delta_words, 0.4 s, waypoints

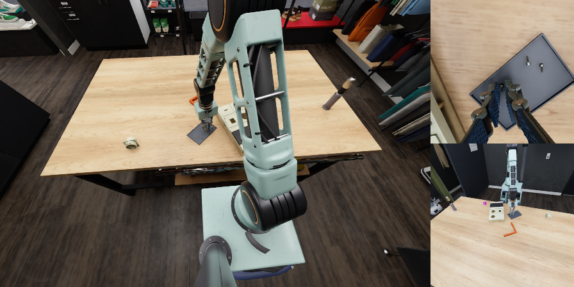R -42 645 468, 0 100 0, -91 0 -41, 11. Base. Camera 1428, 0 87 50, 100 0 0

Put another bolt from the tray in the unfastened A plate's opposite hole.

R down 1 tipaway 0 close 4 B500500500
